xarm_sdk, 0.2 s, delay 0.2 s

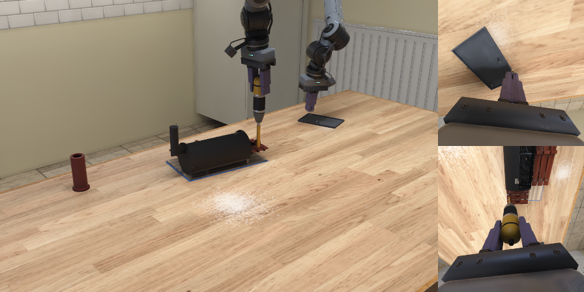R 392 -167 235, 0 12 -99, -100 0 0, 35. L 264 213 65, -13 1 -99, -38 -92 5, 2. Base. Camera 1435 -1183 647, -71 59 -38, 64 77 -1
right.set_servo_cartesian([391.9, -167.4, 234.8, 179.9, 6.7, -90.1])
right.set_gripper_position(320)
left.set_servo_cartesian([263.7, 213.1, 64.8, 177.4, 7.3, -22.7])
left.set_gripper_position(16)
base.move(0.0, 0.0, 0.0)

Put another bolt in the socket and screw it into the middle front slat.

right.set_servo_cartesian([391.6, -167.3, 231.5, 180.1, 6.7, -90.1])
right.set_gripper_position(0)
left.set_servo_cartesian([326.7, 151.0, 60.7, 170.5, -15.4, -30.0])
left.set_gripper_position(0)
base.move(0.0, 0.1, 0.0)
